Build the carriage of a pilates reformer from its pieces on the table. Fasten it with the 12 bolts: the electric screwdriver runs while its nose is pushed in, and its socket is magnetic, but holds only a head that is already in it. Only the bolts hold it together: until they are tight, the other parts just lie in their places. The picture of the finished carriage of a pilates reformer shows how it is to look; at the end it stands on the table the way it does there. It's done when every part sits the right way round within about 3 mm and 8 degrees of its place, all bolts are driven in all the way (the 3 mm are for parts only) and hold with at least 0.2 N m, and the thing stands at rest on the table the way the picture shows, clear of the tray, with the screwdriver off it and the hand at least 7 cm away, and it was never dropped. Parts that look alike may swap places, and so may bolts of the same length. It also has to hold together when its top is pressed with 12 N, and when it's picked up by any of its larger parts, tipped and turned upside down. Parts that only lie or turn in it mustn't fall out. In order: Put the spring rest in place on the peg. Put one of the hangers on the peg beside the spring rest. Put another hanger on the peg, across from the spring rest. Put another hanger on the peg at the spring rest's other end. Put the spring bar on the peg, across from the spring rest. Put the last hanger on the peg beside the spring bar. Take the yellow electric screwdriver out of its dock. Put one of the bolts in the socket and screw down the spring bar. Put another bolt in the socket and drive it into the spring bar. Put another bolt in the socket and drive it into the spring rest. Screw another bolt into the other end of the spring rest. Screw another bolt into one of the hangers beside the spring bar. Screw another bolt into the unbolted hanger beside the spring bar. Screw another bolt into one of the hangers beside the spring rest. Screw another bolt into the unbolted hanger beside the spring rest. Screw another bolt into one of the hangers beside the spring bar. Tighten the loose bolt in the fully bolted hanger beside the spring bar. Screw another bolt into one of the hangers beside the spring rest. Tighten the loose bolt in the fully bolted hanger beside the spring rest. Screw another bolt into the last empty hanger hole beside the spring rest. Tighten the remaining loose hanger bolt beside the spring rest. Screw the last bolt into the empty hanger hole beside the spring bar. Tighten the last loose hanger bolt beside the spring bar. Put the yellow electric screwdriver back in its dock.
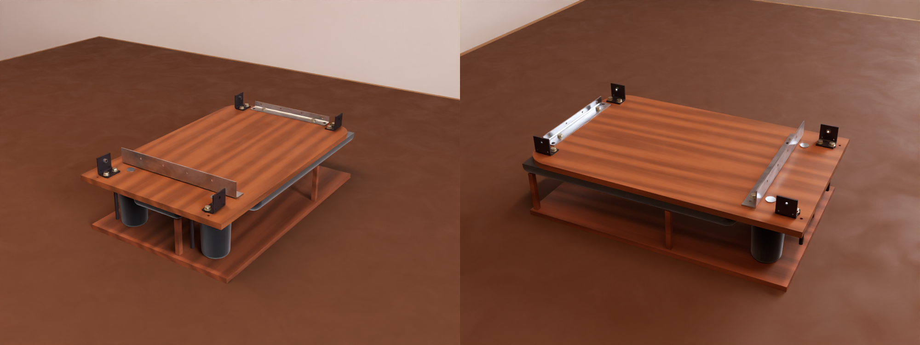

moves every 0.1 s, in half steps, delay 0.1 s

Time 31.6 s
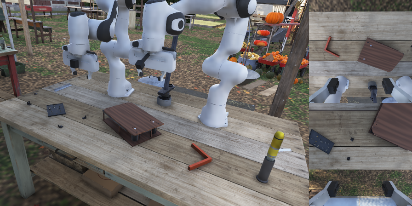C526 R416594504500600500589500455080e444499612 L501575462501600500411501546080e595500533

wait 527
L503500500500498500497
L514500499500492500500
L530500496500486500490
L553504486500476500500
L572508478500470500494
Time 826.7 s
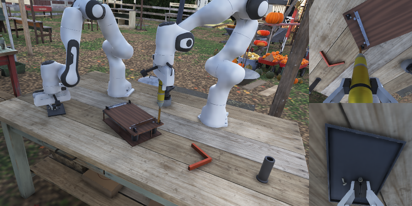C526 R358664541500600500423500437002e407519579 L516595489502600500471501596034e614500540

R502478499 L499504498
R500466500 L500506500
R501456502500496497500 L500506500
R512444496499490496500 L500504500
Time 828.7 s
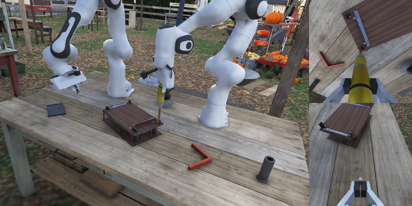C526 R401628530566568467453502412002e426503601 L516598489502600500470500596034e613500540

R550484483475500456500 L500510500
R550486483475500456500
R547486482475500456500
R545488482476500455500
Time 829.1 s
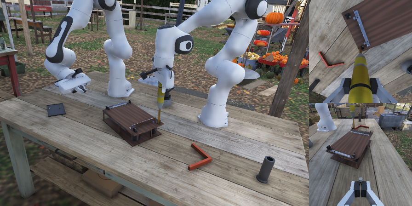C526 R412625527583538458455500411002e420506596 L516598489502600500470500596034e612500540

R540490483478500456500
R534494485481500464500
R527494486485502471500
R524498488492502481500
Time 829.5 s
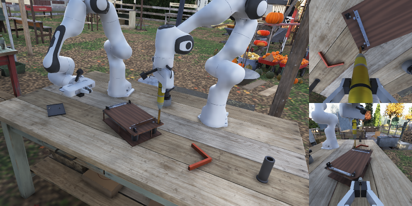C526 R420622523589508455455499411002e411511589 L516598489502600500470500596034e612500540

R518500491496500488500
R509500495
hold
hold
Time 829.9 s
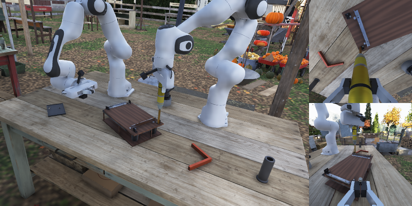C526 R424622522589500455455500411002e408514586 L516598489502600500470500595034e612500540

hold
hold
hold
hold
L501506502498498501500
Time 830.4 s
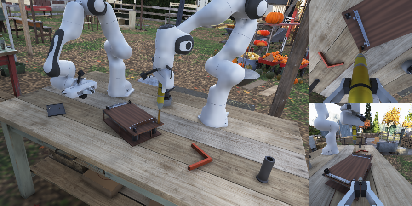C526 R423622522589500455455500411002e408514586 L516598489502600500470500596034e612500540

L501500502498494501500
L502492499498490501500
L502484499
L502480499
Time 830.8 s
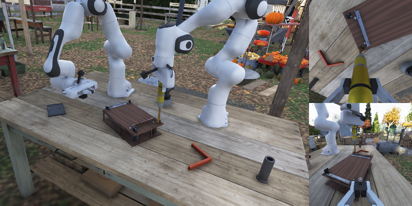C526 R423622522589500455455500411002e408514586 L516597489502600500467501594034e613500540

hold
L500492500
hold
hold
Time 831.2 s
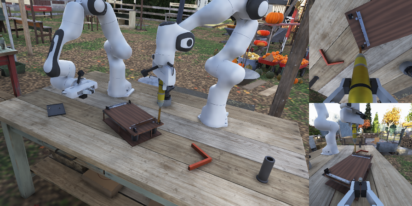C526 R423622522589500455455500411002e408514586 L516595489502600499466501594034e614500541

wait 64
R509494495 L500490500
R522486490 L499478498
R545480479 L499458498
R564476468 L499442498
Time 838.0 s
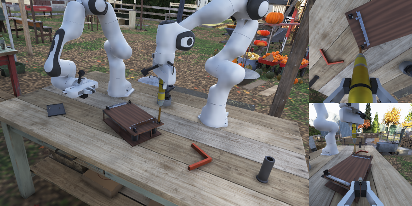C526 R427620520589500455455500411002e411512587 L516592489502600499466501594034e616500542

R581478457 L490428500
R592484451 L475420505500502500500
R595494449 L454428509502504499500
R592504451 L433442513502506499500
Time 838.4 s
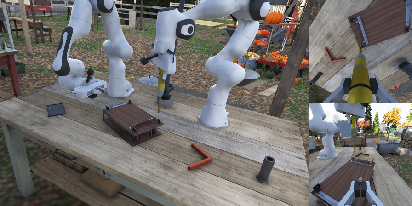C526 R442617512589499455455500411002e417510586 L514579489501600499466501594034e618501543

R584514458 L419462514500508500500
R575520462 L410472513498508501500
R565526466 L409480515500506500500
R556528470 L412484515500506500500
